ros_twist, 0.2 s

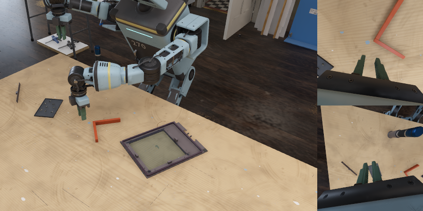R 426 -301 292, 0 0 -100, -42 91 0, 12. L 630 33 72, 1 1 -100, 37 93 1, 29. Base. Camera 1368 966 989, -66 -46 -59, -59 81 4

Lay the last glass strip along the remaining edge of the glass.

right_twist: {linear: {x: 0.000, y: 0.000, z: 0.000}, angular: {x: 0.00, y: 0.00, z: 0.00}}
right_gripper: {position: 0.012}
left_twist: {linear: {x: 0.000, y: 0.000, z: 0.000}, angular: {x: 0.00, y: 0.00, z: 0.00}}
left_gripper: {position: 0.029}
cmd_vel: {linear: {x: 0.000, y: -0.078}, angular: {z: 0.00}}
